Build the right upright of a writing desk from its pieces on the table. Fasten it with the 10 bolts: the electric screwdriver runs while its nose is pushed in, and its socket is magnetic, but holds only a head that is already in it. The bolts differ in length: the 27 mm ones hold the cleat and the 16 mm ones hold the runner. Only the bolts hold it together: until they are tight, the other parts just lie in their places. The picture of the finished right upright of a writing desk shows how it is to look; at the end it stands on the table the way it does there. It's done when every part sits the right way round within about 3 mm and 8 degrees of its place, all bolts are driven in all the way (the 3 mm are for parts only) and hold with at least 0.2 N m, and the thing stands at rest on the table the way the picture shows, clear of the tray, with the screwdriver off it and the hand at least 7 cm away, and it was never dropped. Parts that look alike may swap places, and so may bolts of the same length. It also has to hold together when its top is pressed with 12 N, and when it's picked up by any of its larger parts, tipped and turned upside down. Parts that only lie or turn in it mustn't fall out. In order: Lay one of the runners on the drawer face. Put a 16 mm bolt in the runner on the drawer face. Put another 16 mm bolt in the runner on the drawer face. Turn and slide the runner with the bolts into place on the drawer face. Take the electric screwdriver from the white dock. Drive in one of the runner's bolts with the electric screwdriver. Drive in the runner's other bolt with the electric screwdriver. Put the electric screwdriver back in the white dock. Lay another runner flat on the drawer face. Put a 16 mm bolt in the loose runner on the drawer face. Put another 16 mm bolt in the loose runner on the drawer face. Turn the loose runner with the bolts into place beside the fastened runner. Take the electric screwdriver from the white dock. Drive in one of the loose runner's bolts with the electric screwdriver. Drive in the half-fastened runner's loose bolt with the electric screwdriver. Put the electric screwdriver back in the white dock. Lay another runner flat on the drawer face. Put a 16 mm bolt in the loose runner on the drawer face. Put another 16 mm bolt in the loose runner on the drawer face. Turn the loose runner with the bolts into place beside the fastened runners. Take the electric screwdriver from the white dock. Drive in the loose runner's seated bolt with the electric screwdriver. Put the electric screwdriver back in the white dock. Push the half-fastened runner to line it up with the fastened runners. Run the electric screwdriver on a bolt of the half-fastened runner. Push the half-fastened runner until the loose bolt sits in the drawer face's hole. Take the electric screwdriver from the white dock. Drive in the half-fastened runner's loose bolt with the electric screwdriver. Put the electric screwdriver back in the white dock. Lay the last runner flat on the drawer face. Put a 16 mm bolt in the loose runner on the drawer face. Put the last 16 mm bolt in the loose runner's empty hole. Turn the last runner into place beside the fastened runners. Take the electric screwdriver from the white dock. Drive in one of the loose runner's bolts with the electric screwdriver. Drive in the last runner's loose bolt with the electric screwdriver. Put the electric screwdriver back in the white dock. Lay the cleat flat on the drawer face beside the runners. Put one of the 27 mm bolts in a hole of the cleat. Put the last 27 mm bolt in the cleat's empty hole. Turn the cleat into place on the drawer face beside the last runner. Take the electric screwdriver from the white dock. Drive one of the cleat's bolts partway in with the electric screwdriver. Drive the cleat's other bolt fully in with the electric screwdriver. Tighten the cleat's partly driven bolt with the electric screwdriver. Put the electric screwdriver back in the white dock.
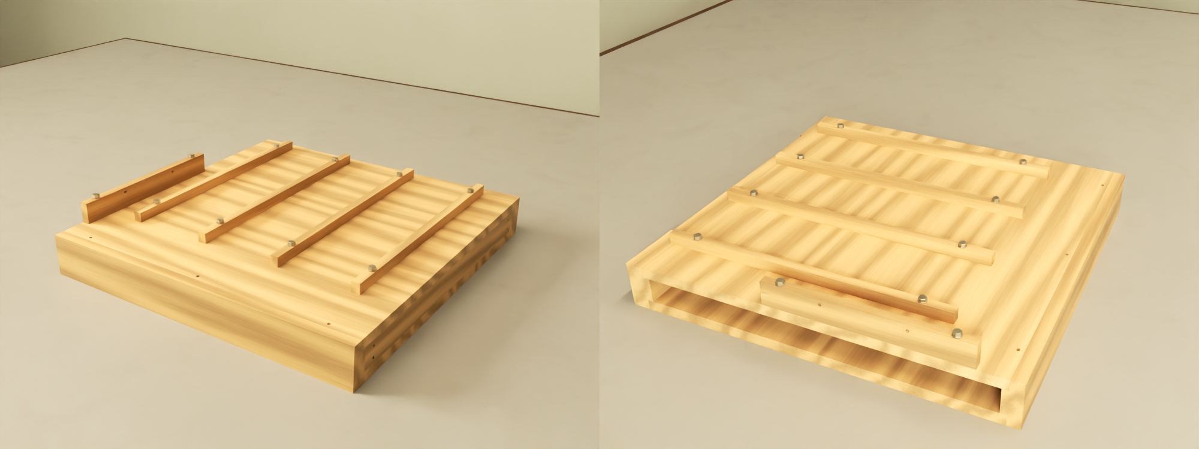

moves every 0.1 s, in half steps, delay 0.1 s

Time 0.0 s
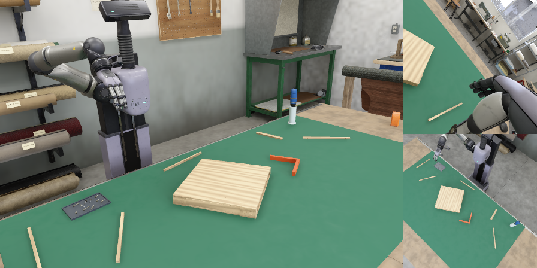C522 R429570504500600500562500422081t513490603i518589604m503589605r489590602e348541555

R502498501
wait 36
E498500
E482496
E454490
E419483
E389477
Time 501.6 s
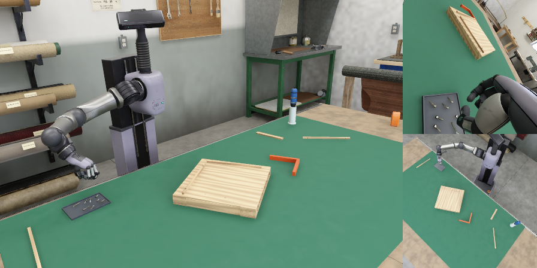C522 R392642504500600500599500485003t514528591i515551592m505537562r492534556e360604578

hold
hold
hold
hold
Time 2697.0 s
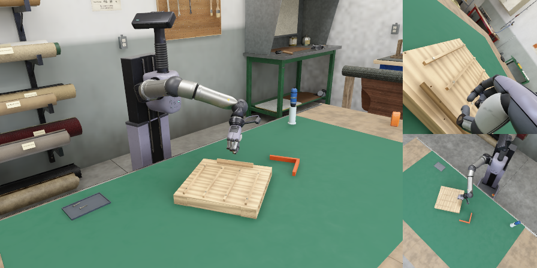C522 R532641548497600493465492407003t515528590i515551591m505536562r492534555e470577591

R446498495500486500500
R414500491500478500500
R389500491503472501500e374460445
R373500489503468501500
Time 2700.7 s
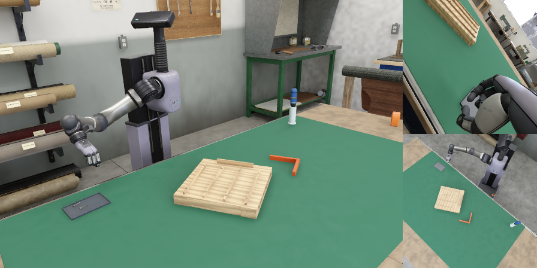C522 R388642532500600500578500438003t515528590i515551591m505536562r492534555e370623614

B488463524
B486454530
B485452532
B486457529
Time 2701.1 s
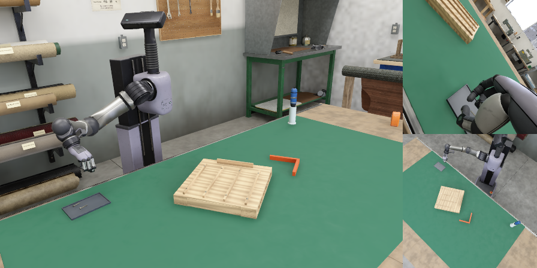C522 R386642519500600500583500444003t515528590i515551591m505536562r492534555e364623601

R506494504 B489468521
B495483511
B497490507
B492484512
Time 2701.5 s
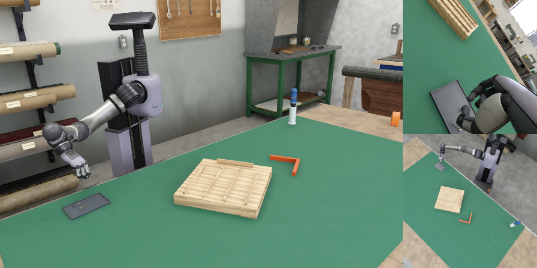C522 R385642509500600500586500448003t515528590i515551591m505536562r492534555e357623588

B485470521
B480458528
B478453531
B479456529
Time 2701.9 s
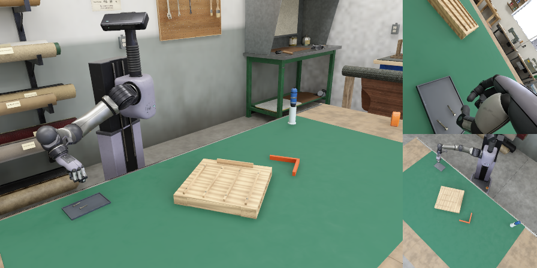C522 R383642498500600500589500454003t515528590i515551591m505536562r492534555e352623577

B484466523
B490480514
hold
hold
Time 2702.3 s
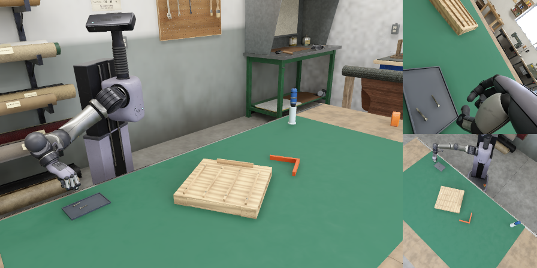C522 R382642488500600500592500460003t515528590i515551591m505536562r492534555e345623563

hold
hold
hold
hold
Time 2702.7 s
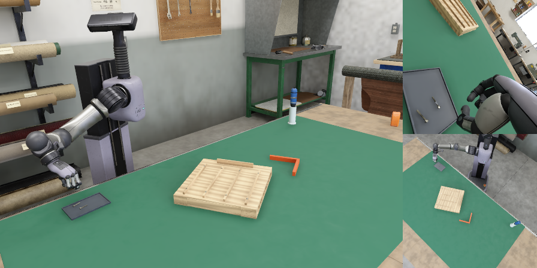C522 R382642489500600500591500460003t515528590i515551591m505536562r492534555e345623563

hold
R502498502
hold
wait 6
R502514502
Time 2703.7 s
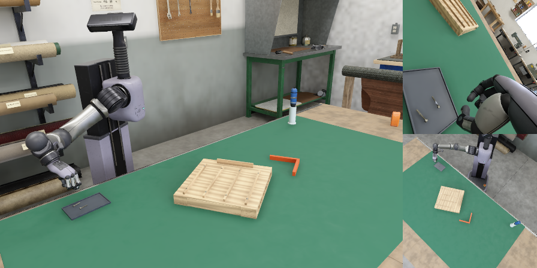C522 R382642489500600500591500460003t515528590i515551591m505536562r492534555e345623563

R504536499
R504562497
R505582493e508524511
R505584493
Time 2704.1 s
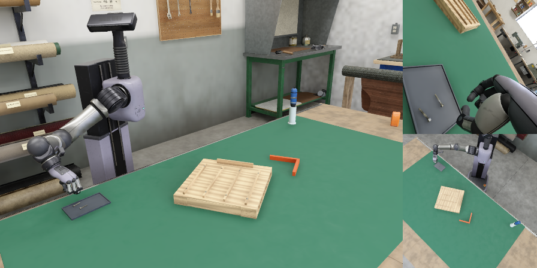C522 R383648489500600500592500460003t515528590i515551591m505536562r492534555e345624564

R503574495
R502550498
R500528500
hold
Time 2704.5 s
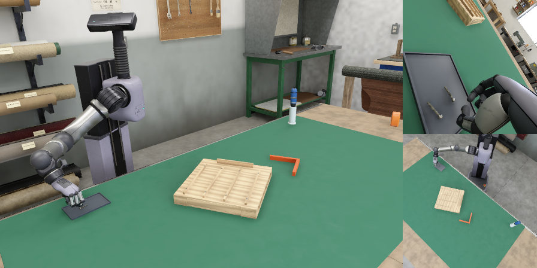C522 R383659488500600500591500460003t515528590i515551591m505536562r492534555e346627565

hold
hold
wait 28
R505500503500498500500
R512502514500496500500
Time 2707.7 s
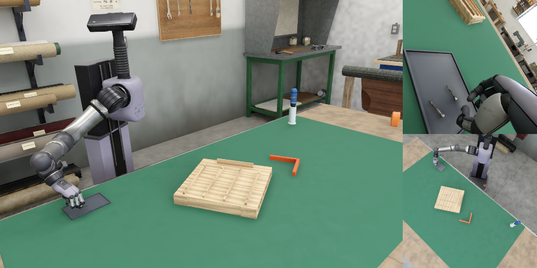C522 R383660487500600500591500460003t515528590i515551591m505536562r492534555e346628566

R520506525500492500500
R523510531500490500500e498516516
R522514529500490500500
R515516520
